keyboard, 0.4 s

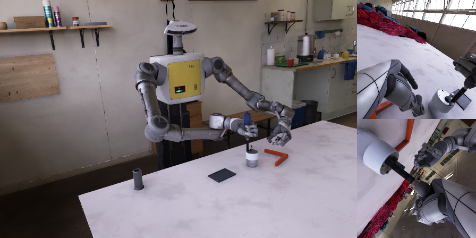R 329 480 1220, 27 5 -96, 96 4 27, 0, tips 23 68 113, 22 43 71, 6 42 71, -10 35 69. L 442 568 1320, -77 57 -28, -34 0 94, 6, tips 17 -35 122, 18 -67 123, 7 -47 80, -11 -44 71. Base. Camera 1427, -2 29 96, 100 7 0

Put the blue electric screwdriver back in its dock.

R> r8 i2 j2 thumb 0 0 -1 index -1 0 -1 L> x1
